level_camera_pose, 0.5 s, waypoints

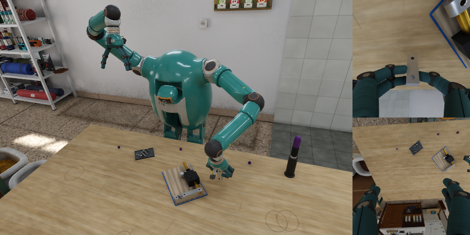R -322 364 1085, -10 96 -24, 92 0 -38, 126, tips 0 -75 146, 12 74 147, -12 74 147. L 142 830 809, 20 92 34, -86 0 51, 16, tips 0 19 130, 12 -14 131, -12 -14 130. Base. Camera 906, -5 53 85, 100 9 0
R419591521490596476592500462126t500500500i500500500m500500500 L536707452520592534414500551016t500500500i500500500m500500500 B500500500

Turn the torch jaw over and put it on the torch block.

L515708442487599490434499575001t500494497i500505498m500506497
